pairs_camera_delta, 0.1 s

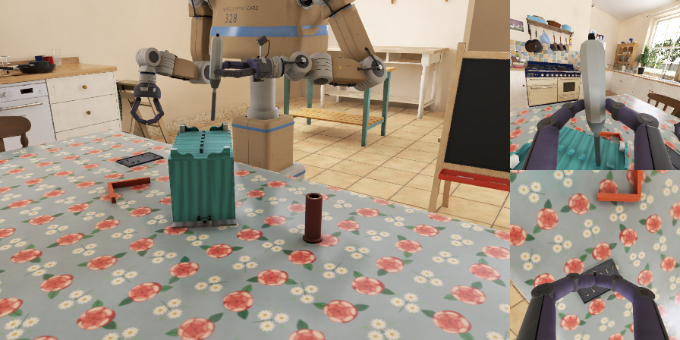R -386 -161 1502, -5 99 11, -94 -1 -33, 0, tips 0 -7 129, 0 6 130. L -100 -269 1131, -94 11 -31, -33 -46 82, 23, tips 0 20 145, 0 -19 146. Base. Camera 494, -1 -94 -33

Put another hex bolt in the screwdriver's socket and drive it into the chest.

R: position x=+27 y=-13 z=-42 rotation rx=-7.2 ry=+1.2 rz=+1.4 grip=+1 thumb thumb_x=+0 thumb_y=+4 thumb_z=-2 index index_x=+0 index_y=-7 index_z=-5 | L: position x=-25 y=-4 z=-8 rotation rx=+7.3 ry=-3.8 rz=+2.2 grip=-15 thumb thumb_x=+0 thumb_y=-27 thumb_z=-13 index index_x=+0 index_y=+38 index_z=-20
